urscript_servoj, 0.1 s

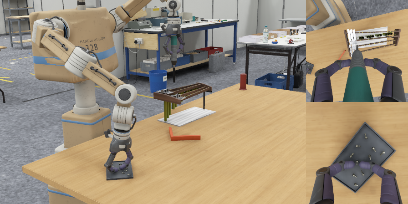R joints 74 30 -114 43 -65 19 39, 404 -397 2, -18 7 -98, 36 93 0, 10, tips 0 -13 129, 0 13 130. L joints 133 24 -118 102 -73 36 49, 387 218 343, 0 0 -100, 43 90 0, 24, tips 0 21 130, 0 -19 130. Torso joints 537. Base. Camera 1088 -1554 640, -40 87 -27, 91 41 -3
servoj([1.2935, 0.5221, -1.9961, 0.7456, -1.1333, 0.3391, 0.6779]) # right
rq_move(235) # right
set_thumb([0.000, -0.013, 0.129]) # right
set_index([0.000, 0.013, 0.130]) # right
servoj([2.3257, 0.4132, -2.0634, 1.7785, -1.2720, 0.6253, 0.8531]) # left
rq_move(207) # left
set_thumb([0.000, 0.021, 0.130]) # left
set_index([0.000, -0.019, 0.130]) # left
set_torso([0.537])
set_base([0.000, 0.000, 0.0000])

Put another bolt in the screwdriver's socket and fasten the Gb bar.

servoj([1.2913, 0.5217, -1.9966, 0.7444, -1.1308, 0.3396, 0.6768]) # right
rq_move(251) # right
set_thumb([0.000, -0.008, 0.130]) # right
set_index([0.000, 0.009, 0.131]) # right
servoj([2.3273, 0.4120, -2.0632, 1.7767, -1.2734, 0.6278, 0.8517]) # left
rq_move(237) # left
set_thumb([0.000, 0.008, 0.122]) # left
set_index([0.000, 0.002, 0.118]) # left
set_base([0.000, 0.000, 0.0005])
